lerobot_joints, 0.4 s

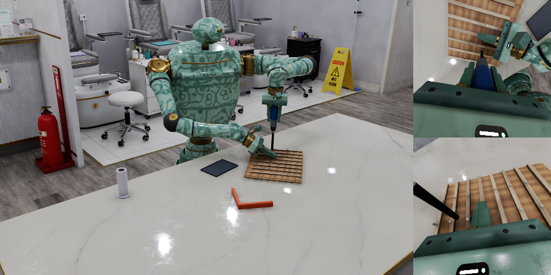R joints 65 2 -83 76 -159 31 20, 542 200 31, 43 76 -48, 87 -49 0, 0. L joints 110 48 -93 110 131 -110 68, 490 213 189, 2 -1 -100, -49 -87 0, 34. Torso joints 240. Base. Camera 2095 -575 816, -89 26 -38, 28 96 0
{"right_j1.pos": 65.3, "right_j2.pos": 2.3, "right_j3.pos": -83.5, "right_j4.pos": 76.1, "right_j5.pos": -159.3, "right_j6.pos": 31.1, "right_j7.pos": 20.0, "right_grip.pos": 0, "left_j1.pos": 110.4, "left_j2.pos": 48.1, "left_j3.pos": -93.0, "left_j4.pos": 109.9, "left_j5.pos": 130.5, "left_j6.pos": -109.7, "left_j7.pos": 67.5, "left_grip.pos": 31, "t1.pos": 239.8, "forward.pos": 0.0, "left.pos": 0.0, "turn_left.pos": 0.0}

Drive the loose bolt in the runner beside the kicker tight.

{"right_j1.pos": 65.5, "right_j2.pos": 1.9, "right_j3.pos": -84.2, "right_j4.pos": 75.0, "right_j5.pos": -158.5, "right_j6.pos": 31.4, "right_j7.pos": 19.7, "right_grip.pos": 0, "left_j1.pos": 110.1, "left_j2.pos": 51.7, "left_j3.pos": -93.5, "left_j4.pos": 114.5, "left_j5.pos": 130.0, "left_j6.pos": -109.2, "left_j7.pos": 68.3, "left_grip.pos": 0, "t1.pos": 239.5, "forward.pos": -0.1, "left.pos": 0.0, "turn_left.pos": 0.0}
